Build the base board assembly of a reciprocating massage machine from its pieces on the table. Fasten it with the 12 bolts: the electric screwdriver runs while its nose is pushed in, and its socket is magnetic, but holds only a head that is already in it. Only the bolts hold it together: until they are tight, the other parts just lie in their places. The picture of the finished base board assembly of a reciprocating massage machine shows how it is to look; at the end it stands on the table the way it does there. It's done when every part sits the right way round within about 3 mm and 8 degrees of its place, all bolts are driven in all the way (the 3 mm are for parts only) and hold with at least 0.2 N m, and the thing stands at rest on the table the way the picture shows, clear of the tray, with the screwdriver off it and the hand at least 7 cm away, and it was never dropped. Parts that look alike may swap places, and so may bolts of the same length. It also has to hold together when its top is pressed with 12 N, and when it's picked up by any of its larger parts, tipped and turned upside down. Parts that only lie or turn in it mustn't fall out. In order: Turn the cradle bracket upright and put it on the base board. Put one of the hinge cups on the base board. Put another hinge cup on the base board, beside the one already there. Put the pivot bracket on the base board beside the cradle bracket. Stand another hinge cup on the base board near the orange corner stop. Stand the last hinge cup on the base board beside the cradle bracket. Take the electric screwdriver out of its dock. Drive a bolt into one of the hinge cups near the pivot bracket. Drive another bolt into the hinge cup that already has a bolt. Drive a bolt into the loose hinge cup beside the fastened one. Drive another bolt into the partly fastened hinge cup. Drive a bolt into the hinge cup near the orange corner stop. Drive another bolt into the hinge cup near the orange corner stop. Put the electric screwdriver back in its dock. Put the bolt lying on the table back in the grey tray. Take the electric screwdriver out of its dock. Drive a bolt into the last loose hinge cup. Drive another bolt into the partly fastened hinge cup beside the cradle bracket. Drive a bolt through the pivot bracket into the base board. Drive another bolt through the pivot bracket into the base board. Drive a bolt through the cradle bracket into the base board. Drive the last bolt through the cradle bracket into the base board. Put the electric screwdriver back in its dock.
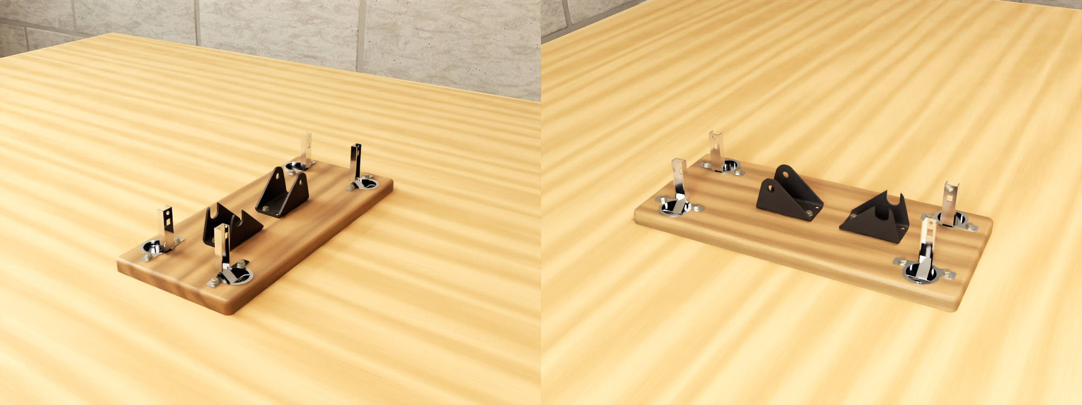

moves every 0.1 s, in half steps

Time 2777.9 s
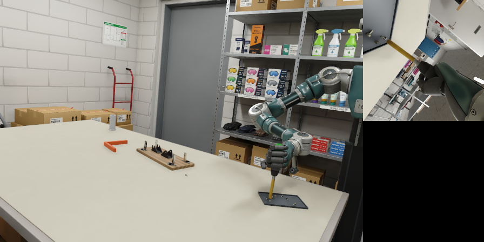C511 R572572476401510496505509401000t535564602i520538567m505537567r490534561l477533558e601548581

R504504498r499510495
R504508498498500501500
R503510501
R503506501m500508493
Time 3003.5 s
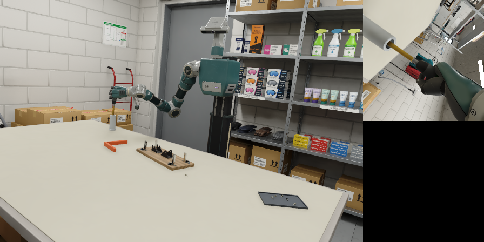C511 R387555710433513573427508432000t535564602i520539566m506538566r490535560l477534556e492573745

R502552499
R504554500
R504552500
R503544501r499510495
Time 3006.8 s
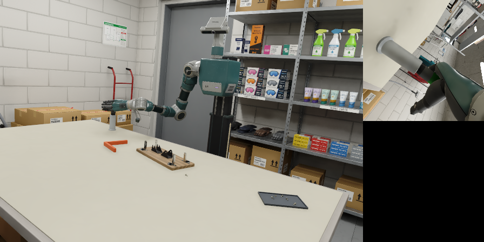C511 R390574708433513573428508432096t515488623i521602626m504606625r487607622l472605602e501577741

R540500457
R542498456
R543498458
R539498459
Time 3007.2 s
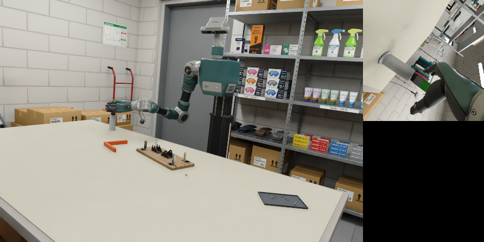C511 R400574697433513573428508431096t515488623i521602626m504606625r487607622l472605602e506580736

R532500467
R522500475
R514498487
hold
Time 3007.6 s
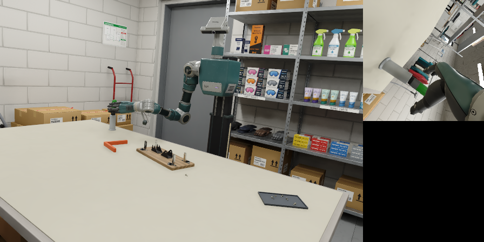C511 R403574693433514573428508432096t515488623i521602626m504606625r487607622l472605602e508581732

hold
hold
hold
hold
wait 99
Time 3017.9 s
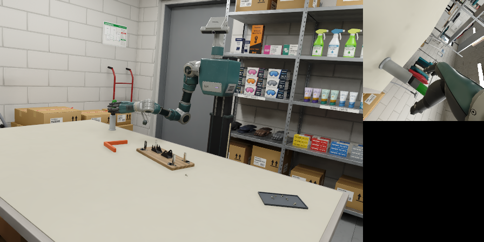C511 R403574693433513573428508432096t515488623i521604625m504606625r487607622l472605602e508581732

Re478492520
R502500499e455480543
Re444470552
Re440466549
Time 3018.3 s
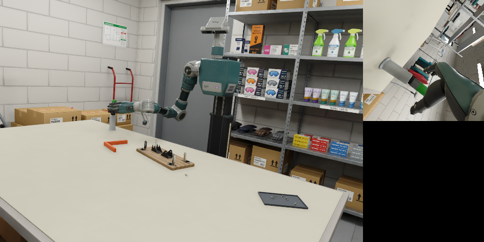C511 R403575693433513573428508432096t515488623i521604625m504606625r487607622l472605602e501577739

Re439464545
Re439460541
Re439458535
Re441458529
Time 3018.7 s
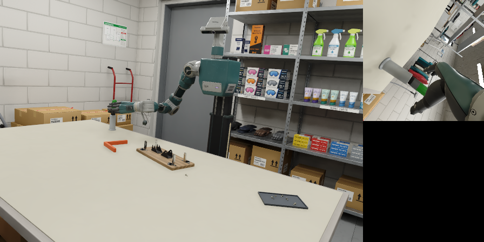C511 R403575693433513573428508431096t515488623i521604625m504606625r487607622l472605602e488569748

Re459470517
hold
hold
hold
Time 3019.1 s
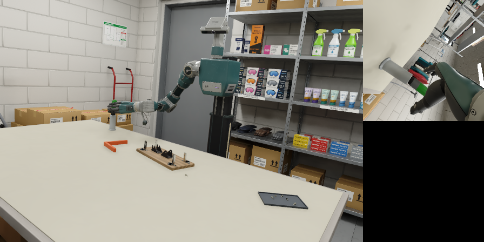C511 R403575693433513573428508432096t515488623i521604625m504606625r487607622l472605602e483565751

hold
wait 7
R506498498
R511496491
R520492481
